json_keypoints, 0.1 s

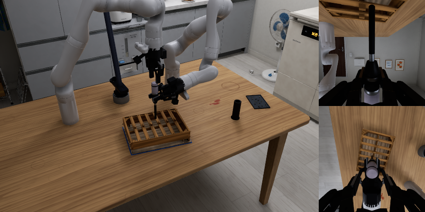R 421 20 349, 0 0 -100, -100 -1 0, 56. L 420 21 242, 0 -98 -17, 100 0 0, 31. Camera 1466 -515 955, -74 39 -55, 48 88 -1
{"right": {"points": [420.2, 20.5, 469.4, 458.7, 20.7, 349.5, 382.6, 20.2, 349.2]}, "left": {"points": [420.3, 138.9, 262.7, 445.7, 20.8, 241.8, 395.0, 20.8, 241.9]}}

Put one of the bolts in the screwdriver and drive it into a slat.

{"right": {"points": [419.7, 20.0, 452.2, 457.9, 20.1, 332.4, 382.4, 19.6, 332.1]}, "left": {"points": [420.0, 139.0, 263.2, 430.3, 20.8, 242.3, 410.3, 20.8, 242.3]}}
